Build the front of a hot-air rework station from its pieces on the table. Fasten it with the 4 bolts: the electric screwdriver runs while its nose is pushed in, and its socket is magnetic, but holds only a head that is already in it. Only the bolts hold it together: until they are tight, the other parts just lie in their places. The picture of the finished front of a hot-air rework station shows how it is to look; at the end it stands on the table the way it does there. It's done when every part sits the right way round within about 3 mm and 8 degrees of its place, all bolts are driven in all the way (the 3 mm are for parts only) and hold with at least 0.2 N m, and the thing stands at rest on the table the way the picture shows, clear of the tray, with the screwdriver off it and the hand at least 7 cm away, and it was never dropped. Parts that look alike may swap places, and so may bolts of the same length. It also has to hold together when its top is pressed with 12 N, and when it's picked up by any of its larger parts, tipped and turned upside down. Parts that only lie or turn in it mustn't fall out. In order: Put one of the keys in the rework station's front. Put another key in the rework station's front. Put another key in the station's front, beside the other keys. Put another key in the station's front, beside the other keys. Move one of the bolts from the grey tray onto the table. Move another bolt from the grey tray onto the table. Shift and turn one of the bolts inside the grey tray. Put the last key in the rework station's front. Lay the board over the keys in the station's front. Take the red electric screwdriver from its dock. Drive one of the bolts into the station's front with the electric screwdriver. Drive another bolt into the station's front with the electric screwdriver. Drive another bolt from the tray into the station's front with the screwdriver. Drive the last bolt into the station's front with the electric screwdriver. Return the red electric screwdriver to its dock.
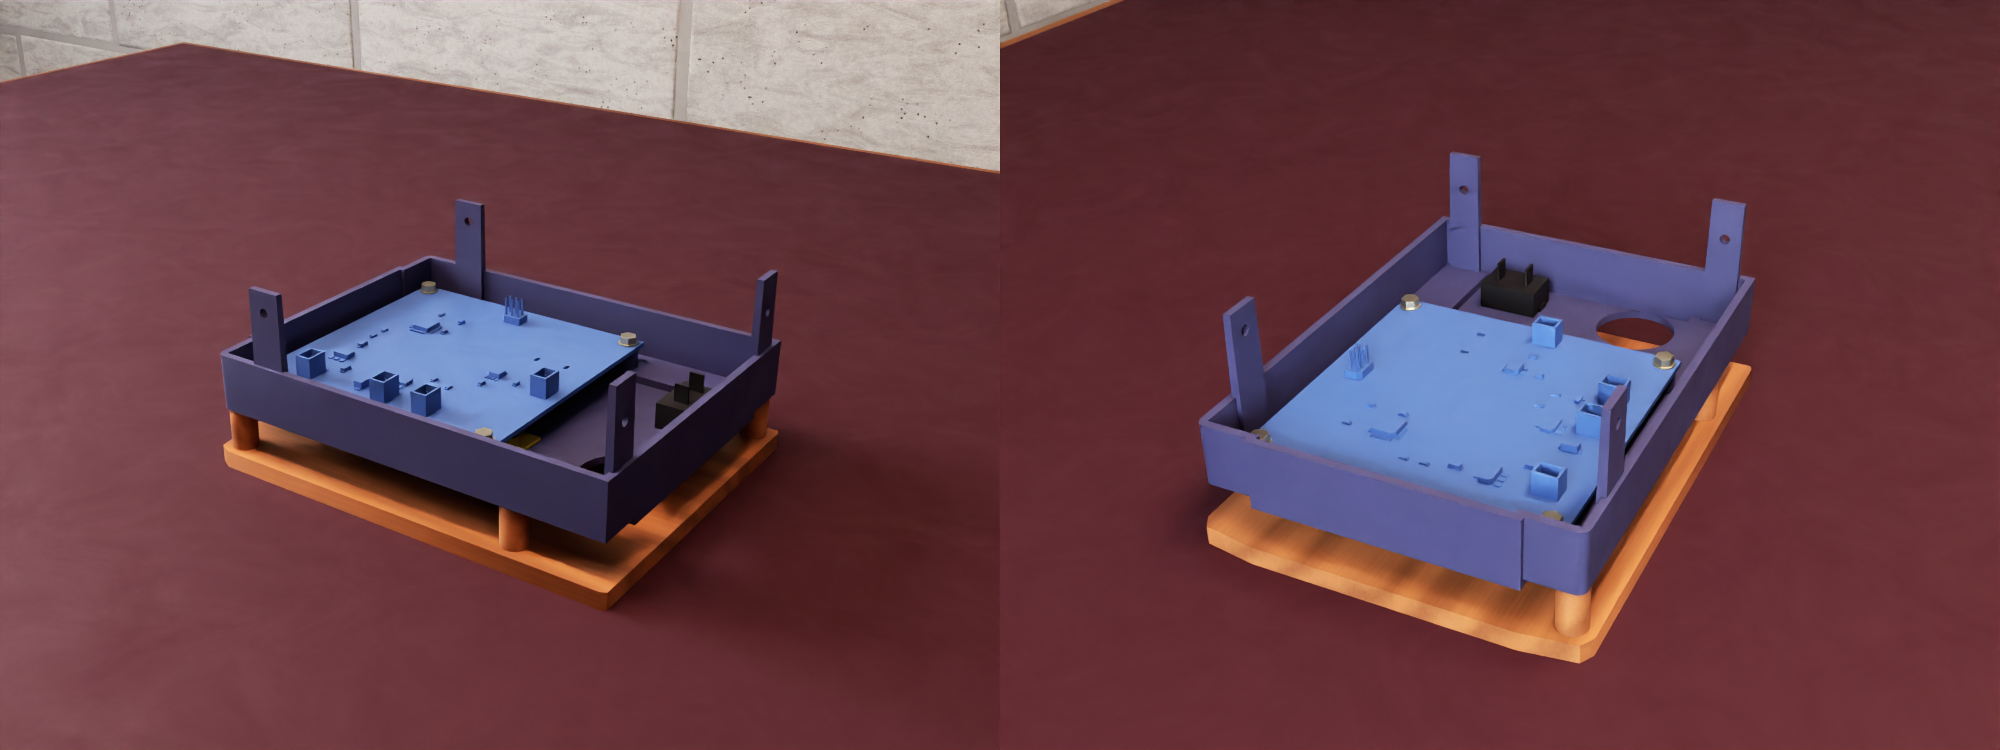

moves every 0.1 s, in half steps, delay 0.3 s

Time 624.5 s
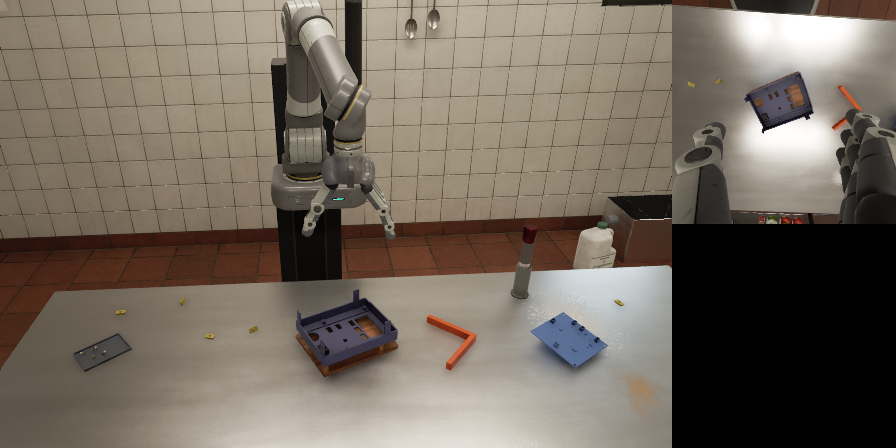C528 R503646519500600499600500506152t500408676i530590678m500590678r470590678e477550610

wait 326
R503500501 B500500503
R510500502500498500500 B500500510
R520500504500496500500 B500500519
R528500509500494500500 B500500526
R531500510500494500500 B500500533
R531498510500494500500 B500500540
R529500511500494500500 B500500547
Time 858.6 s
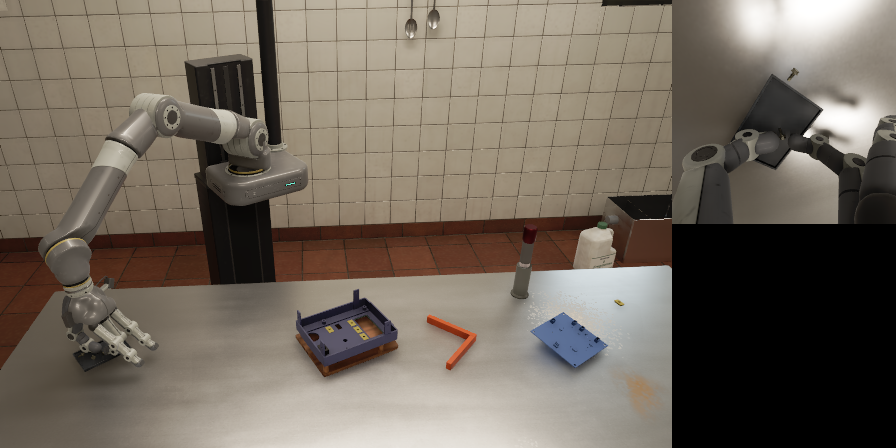C528 R355721502509600497595490472010t500482658i530622659m500515660r470625657e385600580

Rt500505500i500503498m500495501
hold
Rt500505500m500495500
Rt500501500m500498499
Ri500498502m500497498r500498502
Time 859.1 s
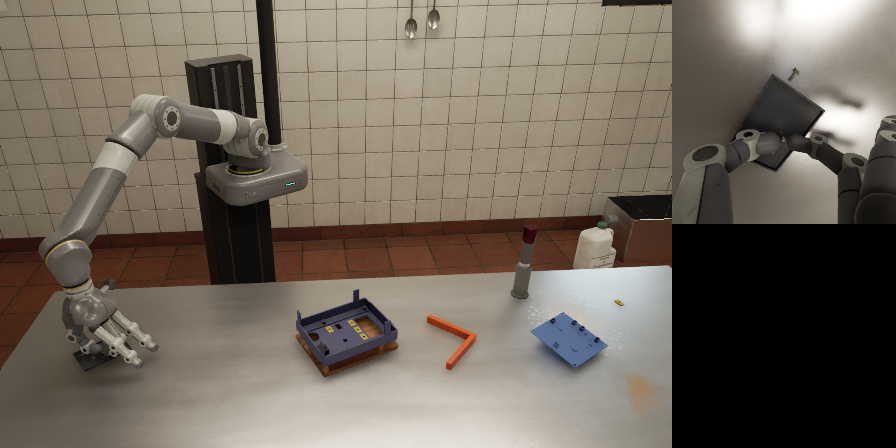C528 R355721502509600497595490472004t500485658i530623658m500512661r470625657e385600579

Rt500499499i500495504r500495504
Ri500494505r500494505
Ri500494504m500498499r500494505
Rt500501500i500496503r500496503
Rr500497502
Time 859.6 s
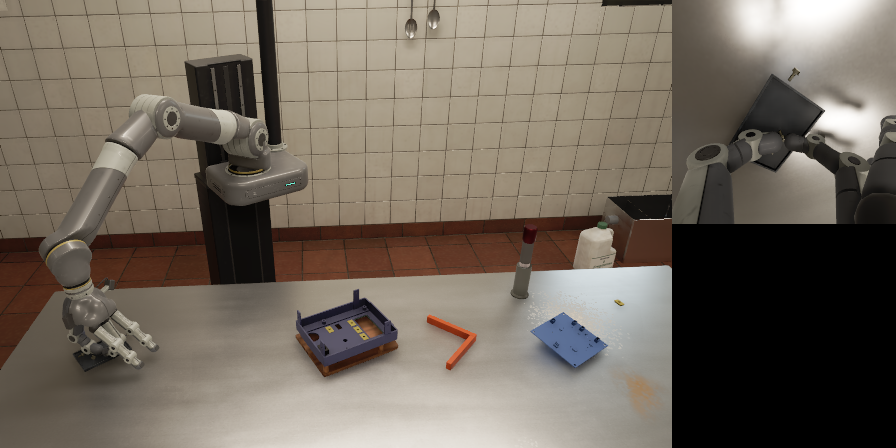C528 R355721502509600497595490472002t500485658i530620661m500510660r470620660e385600579

Ri500499501m500499500
Rr500499501
Ri500499501
hold
hold
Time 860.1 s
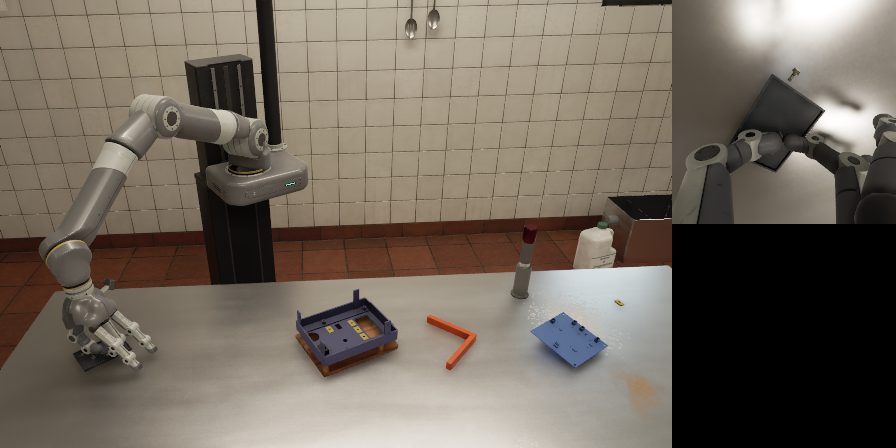C528 R355721502509600497595490472002t500485658i530616664m500510660r470616664e385600579

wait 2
R500500500
R500498500t500501499
R500492500
R500484500
R500480500500506500500
R503484501500520500500
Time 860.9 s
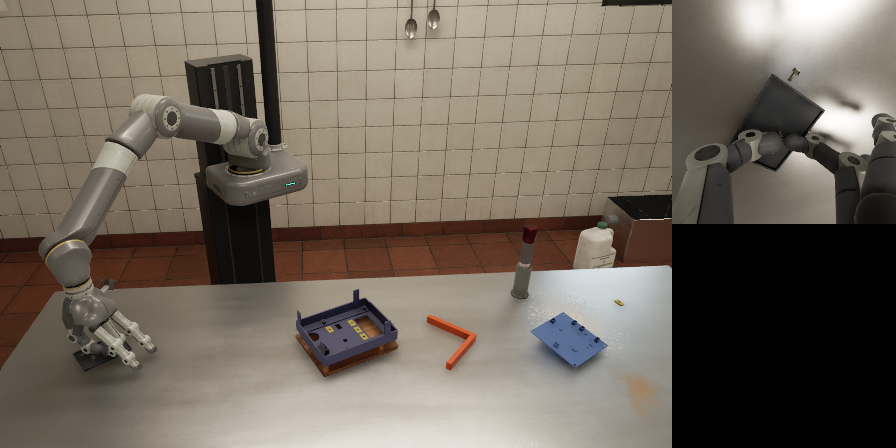C528 R355721502509600497595490472002t500485657i530615664m500510660r470615664e385600580

R506488504500534500500
R507486506500546500500
R506484508500554500500
R506486508500558500500
R507488506500558500500
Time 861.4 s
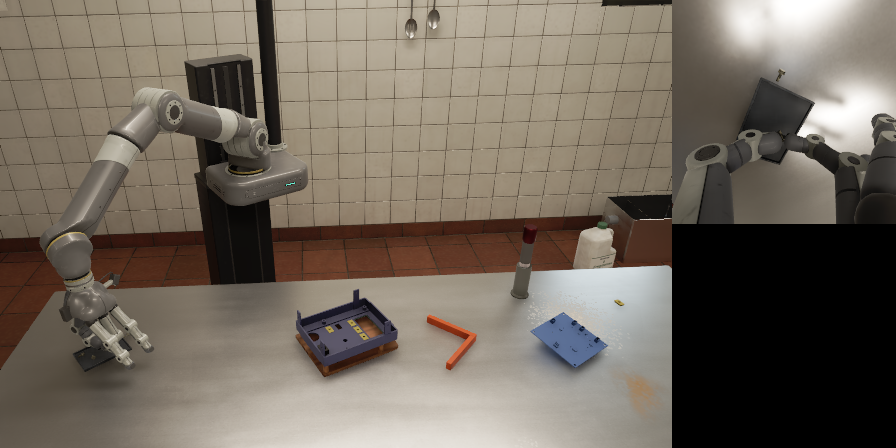C528 R356716502508600495586490449002t500485657i530615664m500510660r470615664e388595581

R508490507500558500500
R508492507500560500500
R508492507500560500500
R508492507500558500500
R510496507500558500500
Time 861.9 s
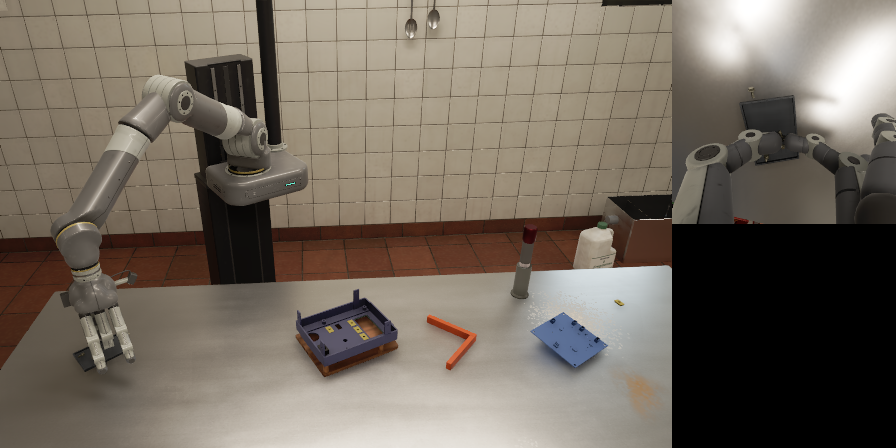C528 R358713504504599491544490411002t500485657i530615664m500510660r470615664e396589581

R510498507500558500500e545494493
R510498507500560500500
R510498507500560500500
R507498506500558500500
R507500506501558502500
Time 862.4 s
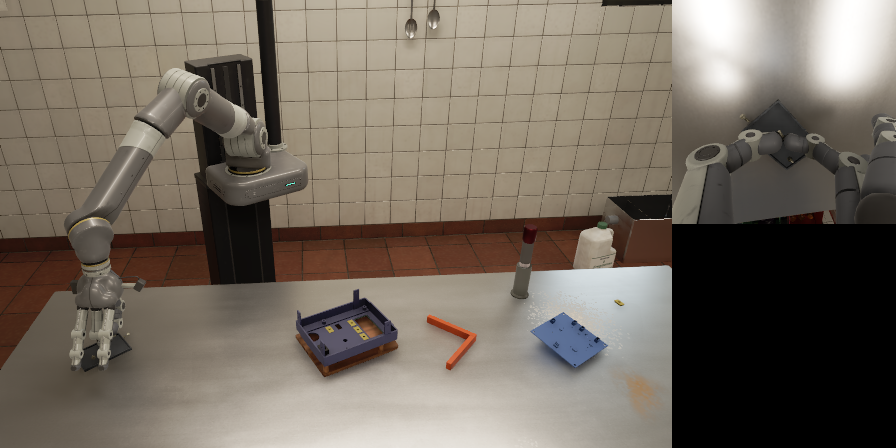C528 R360712506499599489487489401002t500485657i530615664m500510660r470615664e407586580

R509502505501560502500
R511500506500560500500
R510500507500560500500
R508502507500558500500
R510502507502558499500
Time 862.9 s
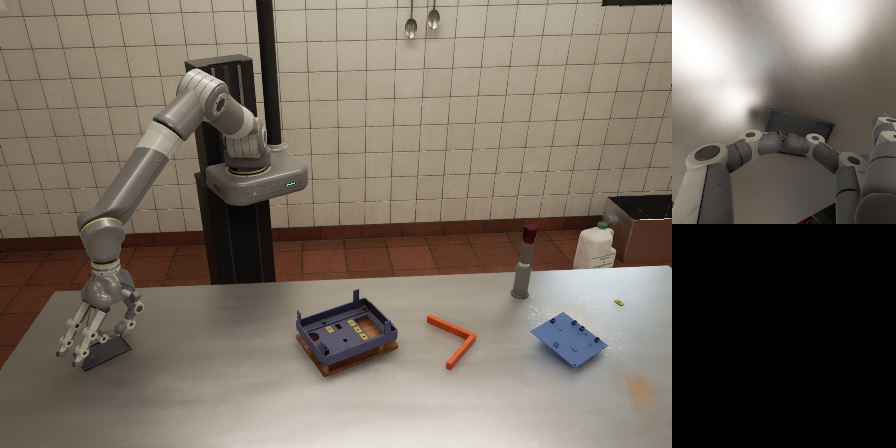C528 R362712508493599492435489425002t500485657i530615664m500510660r470615664e418587577

R509500505500560500500
R509500505500560500500
R507500506500558500500
R507500506501558502500
R509502505500560500500
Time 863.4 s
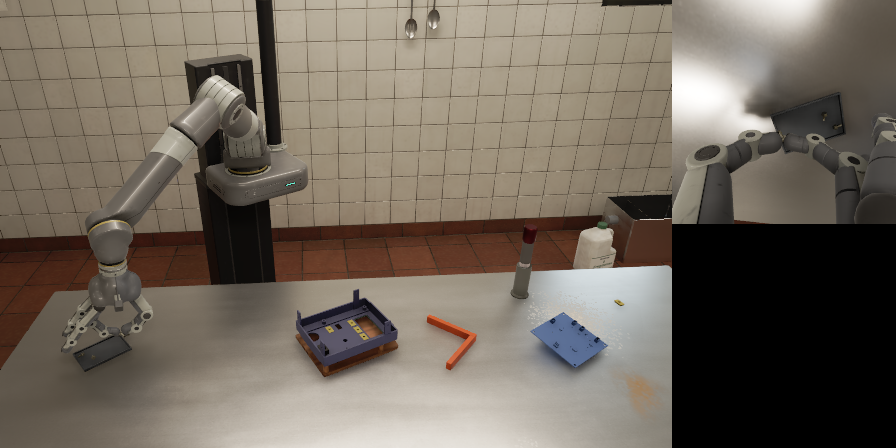C528 R365712510490599497404490474002t500485657i530615664m500510660r470615664e428592575

R507504506500560500500
R504506505500558500500
R507510506502558499500
R507514506500560500500
R507516506500560500500
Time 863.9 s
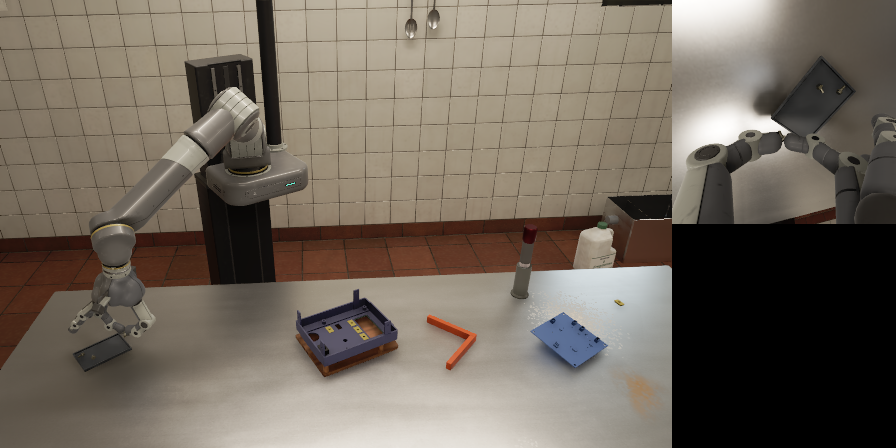C528 R367713512490599502405490531002t500485657i530615664m500510660r470615664e436598572

R509516505500556500500
R506514504500550500500e513532490
R504512505500542500500
R504510505500534500500
R501508502500524500500
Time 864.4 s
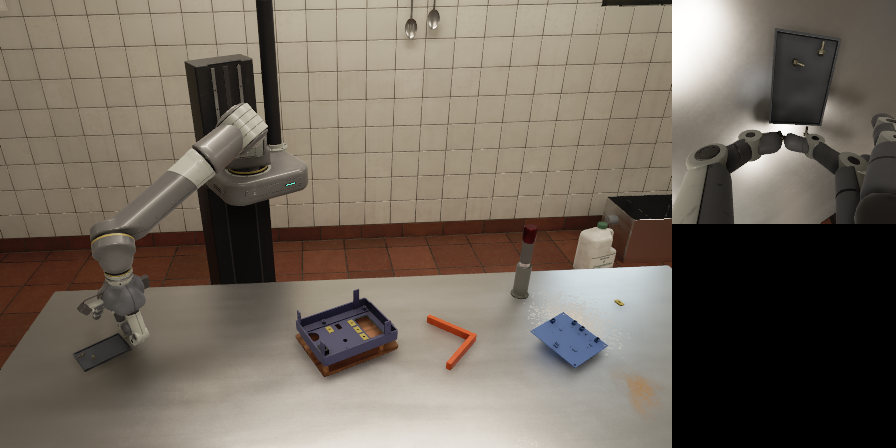C528 R369717513493599507436490576002t500485657i530615664m500510660r470615664e440607568

R501514502500512500500
R501514502
hold
R500502500
hold
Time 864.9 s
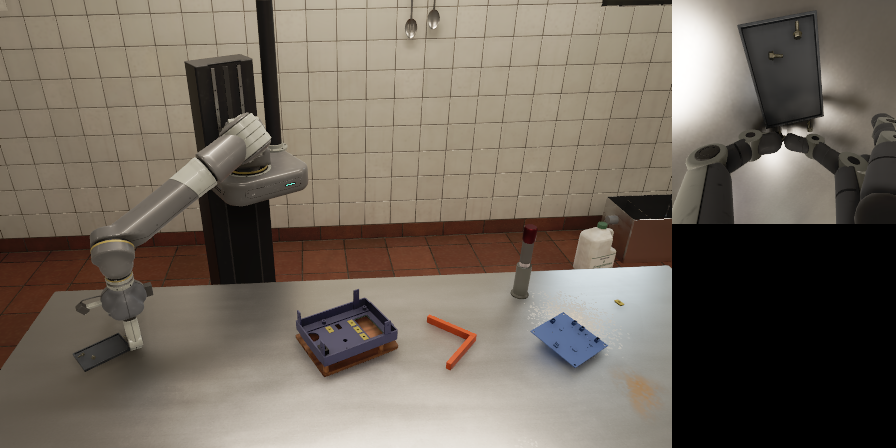C528 R370720514495599509452490587002t500485657i530615664m500510660r470615664e441611567

hold
hold
hold
R500500500500502500500
hold
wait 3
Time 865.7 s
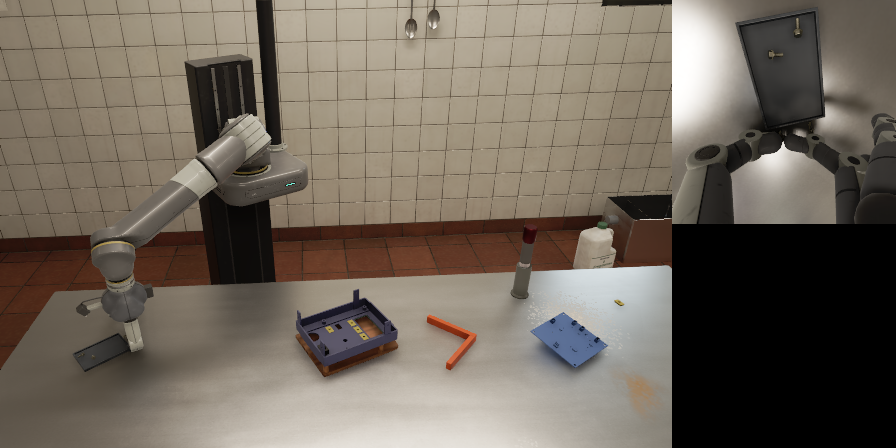C528 R370721514495599509453490588002t500485657i530615664m500510660r470615664e441611567

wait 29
R500500500500508500500
R498500501500520500500
R498500501500528500500
R498500501500530500500
R498502501500524500500
R498504501500516500500
R498504501500510500500
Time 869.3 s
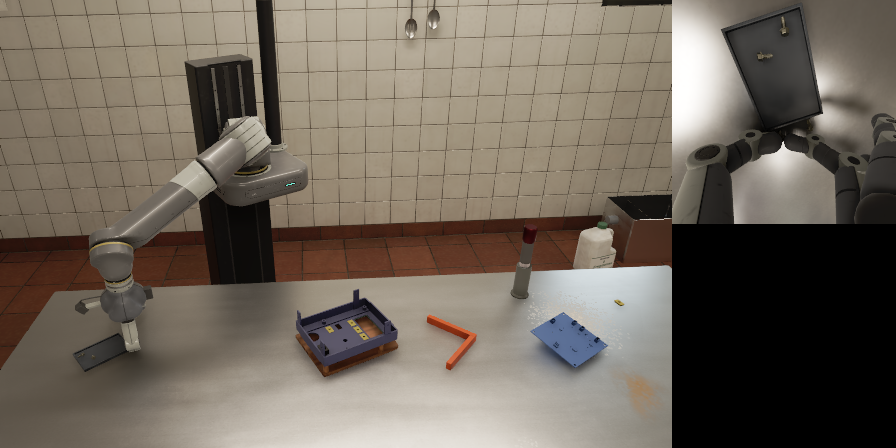C528 R369721514496599509468490594002t500485657i530615664m500510660r470615664e441614566

R498508501
hold
hold
Rt500500501
hold
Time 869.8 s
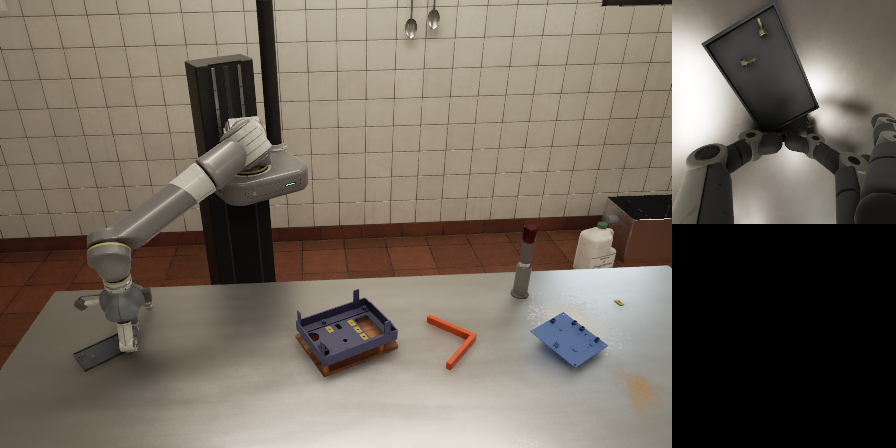C528 R369721514497600509479490597002t500486656i530615664m500511660r470615664e441615566

hold
Rm500499499
Rt500500499m500499500
Rt500498500m500502500
Rt500497500m500503500
Rt500496501m500503500
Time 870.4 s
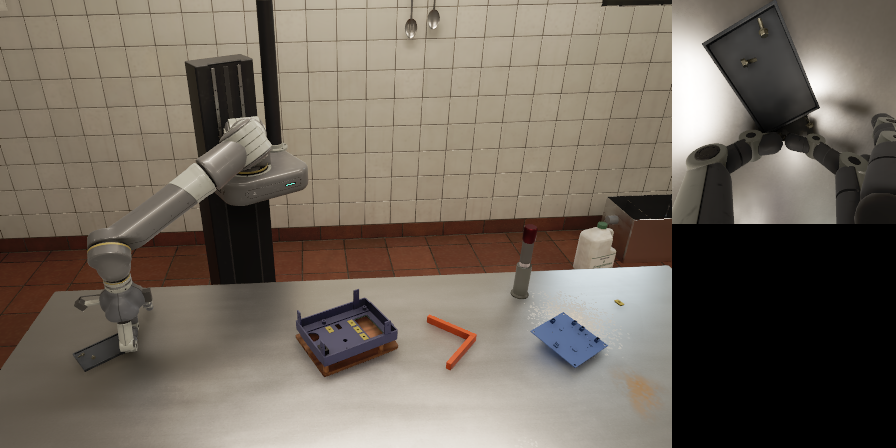C528 R369721514497600509479491597002t500486656i530615664m500511660r470615664e441615566

hold
hold
Rt500496502
R498502501t500496503
Rt500496503
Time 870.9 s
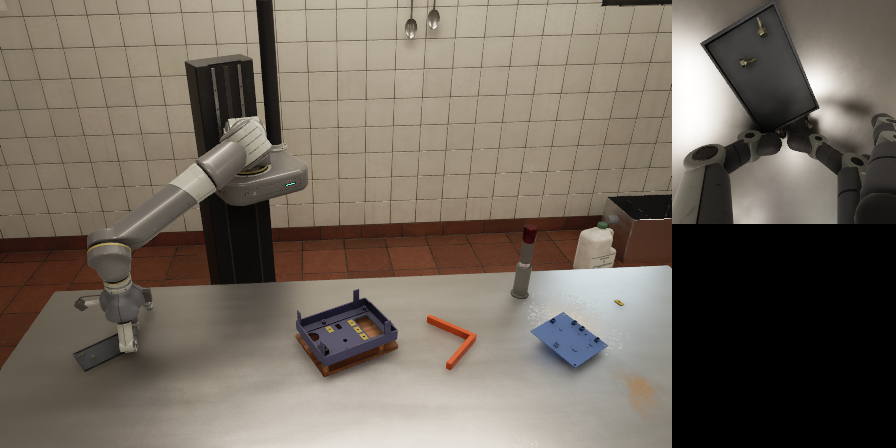C528 R369722514497600509479490597007t500484654i530615664m500514661r470615664e441615566

R500498500t500496503
R500496500t500496503
Rt500496503
R499498498
hold
Rt500497501
hold
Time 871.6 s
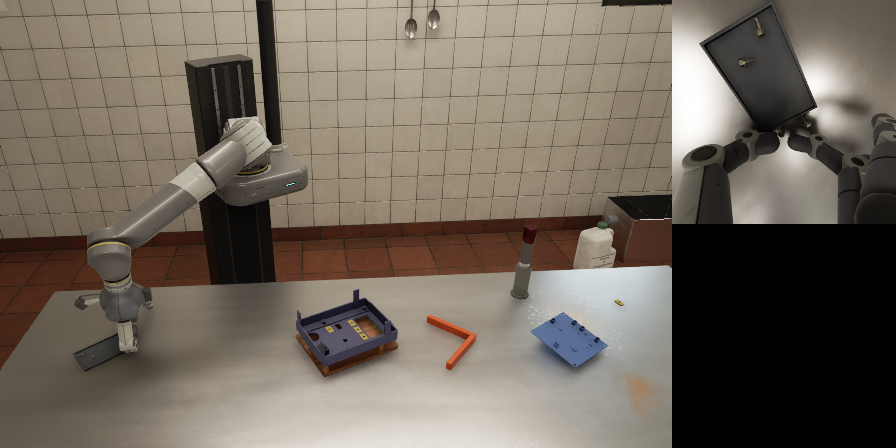C528 R369721514497599510479490597009t500482657i530615664m500514661r470615664e441614566

hold
Rt500498501
hold
hold
Rt500498500
hold
hold
hold
hold
Rt500499501
hold
hold
Rt500499500
hold
hold
Rt500499500
hold
hold
hold
hold
hold
Rt500500501
hold
hold
hold
Rt500499500
hold
hold
hold
hold
hold
hold
Rt500499500
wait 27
Rt500500499
hold
Ri500501499m500502500r500501499
Rt500501501i500505496r500505496
Rt500500502i500507495m500501500r500507495
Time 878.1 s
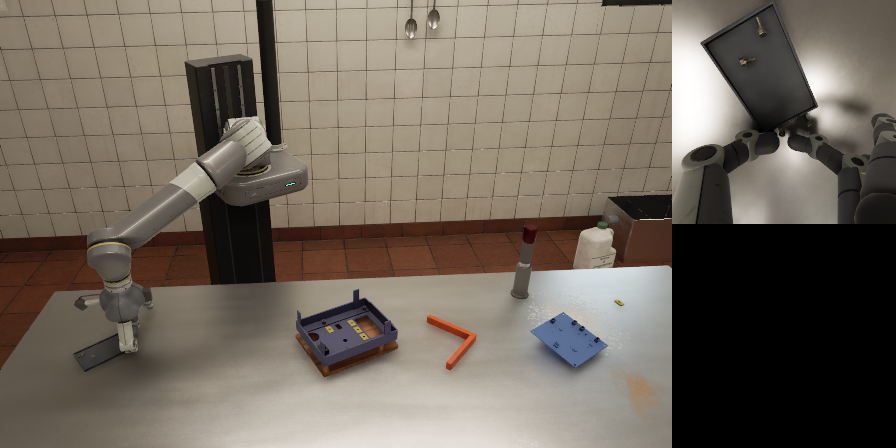C528 R369721514497599510479490597009t500482656i530615664m500514661r470615664e441614566

Ri500507495m500500499r500507495
Ri500504496r500504496
hold
Rt500500501i500503497r500503497
hold
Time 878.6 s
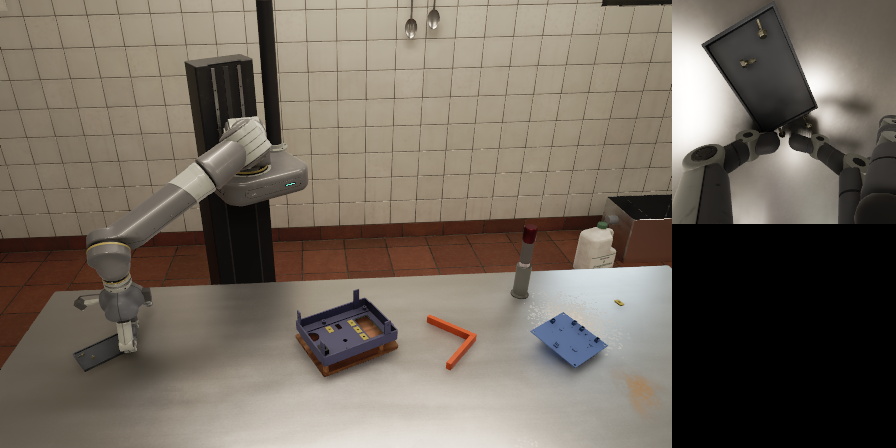C528 R369721514497599510479490597010t500483657i530623658m500516660r470623658e441614566

Ri500505496r500505496
Rt500499501i500505496r500505496
Ri500503498r500503497
Rr500500499
Rr500501499
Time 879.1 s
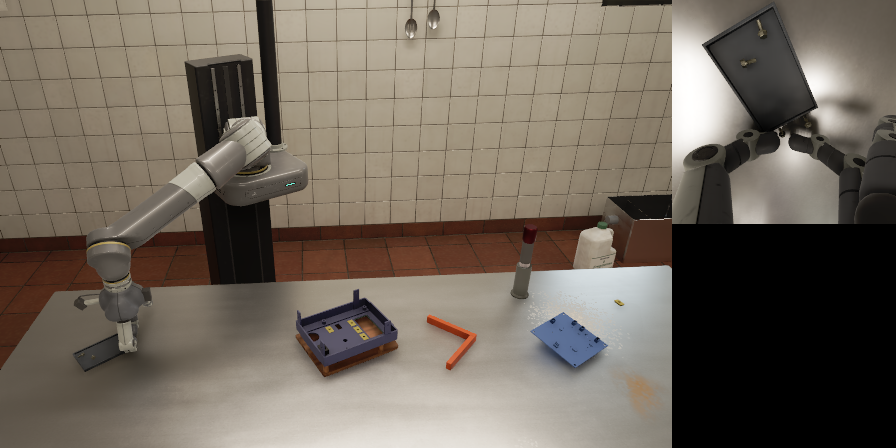C528 R369721514497599510479490597009t500483657i530623658m500516660r470623659e441614566

Rt500499501r500502498
hold
Rr500504496
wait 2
Rr500505496
hold
Rr500503497
Rr500500499
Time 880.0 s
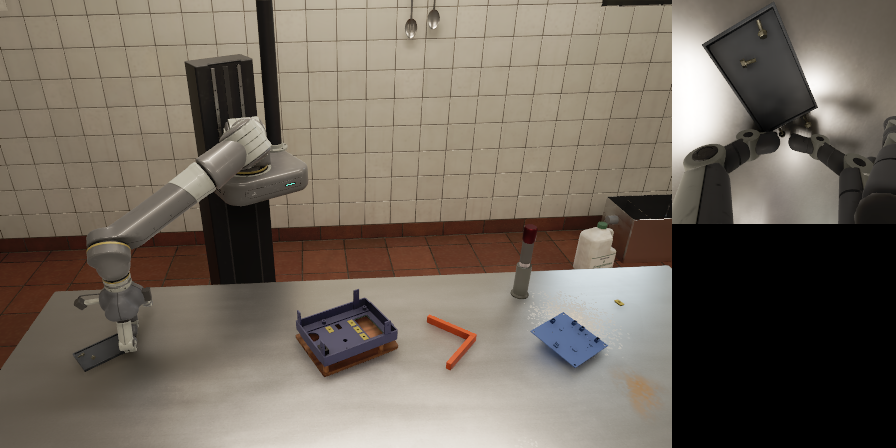C528 R369721514497599510479490597010t500483658i530624657m500516660r470621660e441614566

Rt500498501r500499501
hold
hold
hold
hold
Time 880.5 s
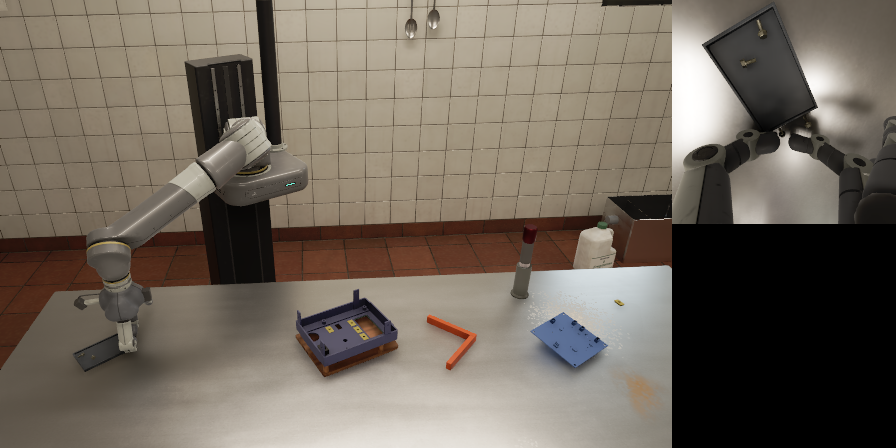C528 R369721514497599510479490597010t500483658i530624657m500516660r470625657e441614566

Rt500499502
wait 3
R500496500t500498501
R500492500500498500500
R498490501500494500500t500499500
R498492501499486498500t500501499r500501499
R497496499497476499500
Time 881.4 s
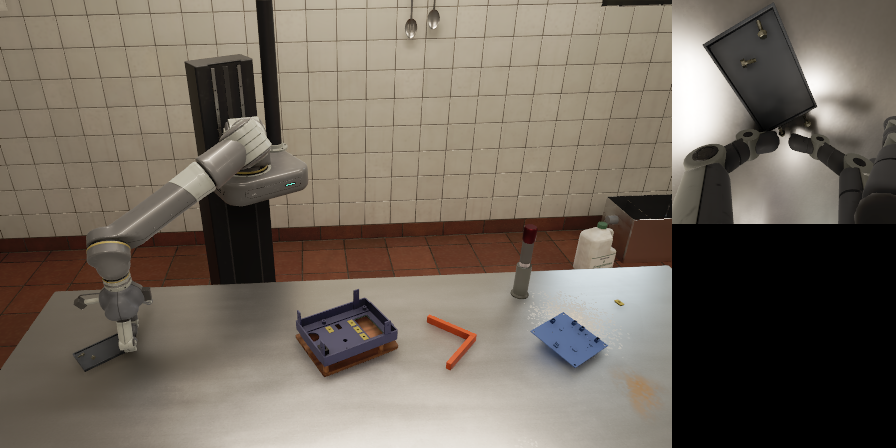C528 R369720514497600510478490597011t500481659i530624657m500516660r470624658e441614566

R499498498497468499500
R500500500497462497500
R498500501497458497500
R498498501497462497500
R499498498497470497500
